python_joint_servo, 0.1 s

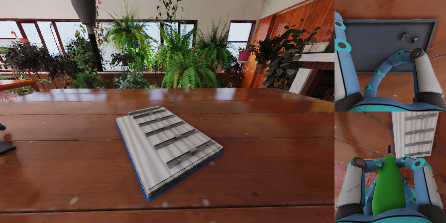R joints 115 31 -69 81 -68 101 33, 424 -11 323, 1 -1 -100, -71 -71 0, 26, tips 0 -20 122, 20 0 122, 0 19 122, -21 0 122. L joints 97 48 -123 66 -55 55 113, 576 333 11, 0 0 -100, -2 100 0, 0, tips 0 6 110, 88 0 115, 0 -6 111, -86 0 116. Torso joints 357. Base. Head -24 25. Camera 162 -37 219, 83 -37 -42, -40 -92 0
right.servo_j([2.008, 0.542, -1.205, 1.412, -1.179, 1.764, 0.575])
right.gripper.move(0.026)
right.move_thumb(0.000, -0.020, 0.122)
right.move_index(0.020, 0.000, 0.122)
right.move_middle(0.000, 0.019, 0.122)
right.move_ring(-0.021, 0.000, 0.122)
left.servo_j([1.696, 0.839, -2.154, 1.152, -0.955, 0.965, 1.968])
left.gripper.move(0.000)
left.move_thumb(0.000, 0.006, 0.110)
left.move_index(0.088, 0.000, 0.115)
left.move_middle(0.000, -0.006, 0.111)
left.move_ring(-0.086, 0.000, 0.116)
torso.move(0.357)
base.move(0.000, 0.000, 0.000)
head.move(-0.415, 0.437)

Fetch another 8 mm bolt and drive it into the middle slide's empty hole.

right.servo_j([2.009, 0.543, -1.205, 1.411, -1.178, 1.765, 0.575])
right.gripper.move(0.011)
right.move_thumb(0.001, 0.010, 0.101)
right.move_index(-0.021, 0.000, 0.087)
right.move_middle(0.004, -0.021, 0.090)
right.move_ring(0.018, 0.000, 0.090)
left.servo_j([1.716, 0.845, -2.145, 1.139, -0.947, 0.998, 1.957])
left.move_thumb(0.000, -0.001, 0.106)
left.move_index(0.084, 0.000, 0.118)
left.move_middle(0.000, 0.004, 0.102)
left.move_ring(-0.080, 0.000, 0.119)
head.move(-0.417, 0.437)
